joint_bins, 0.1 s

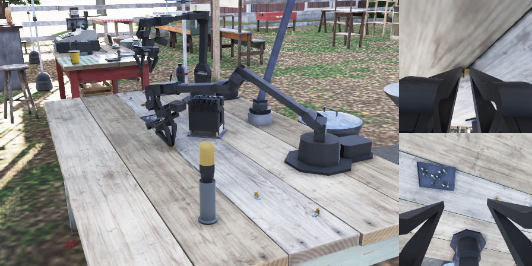R joints 20 -3 97 -1 85 0, 387 -351 210, 4 0 -100, 35 -94 1, 66. L joints 42 58 38 -3 106 -15, 446 134 20, -23 28 -93, -83 -56 4, 11. Camera 897 1484 525, -36 -88 -31, -92 39 -2

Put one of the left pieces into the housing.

128 128 128 128 128 128 255 128 127 130 128 127 128 44
